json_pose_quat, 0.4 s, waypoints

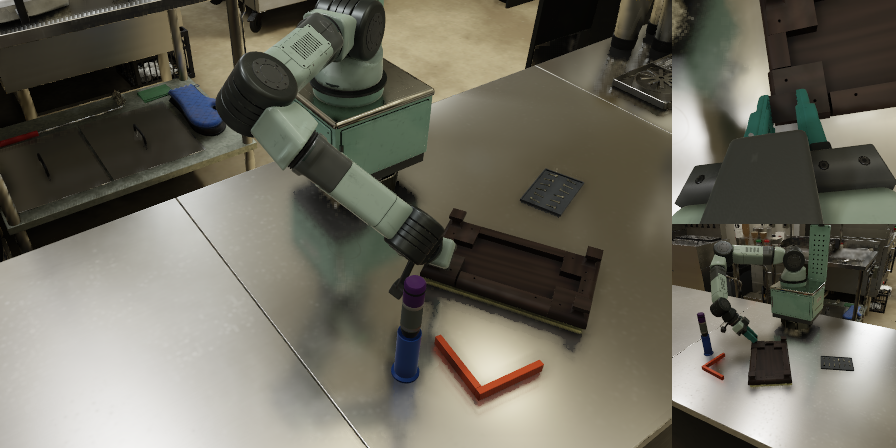R 358 -76 59, -32 55 -77, 86 51 1, 28. Camera 972 -709 882, -63 42 -65, 56 83 0
{"arm": {"position": [0.358, -0.076, 0.059], "rotation": [0.295, -0.466, -0.817, -0.171], "gripper": 0.028}}

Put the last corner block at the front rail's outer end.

{"arm": {"position": [0.359, -0.072, 0.057], "rotation": [0.293, -0.467, -0.816, -0.172], "gripper": 0.000}}
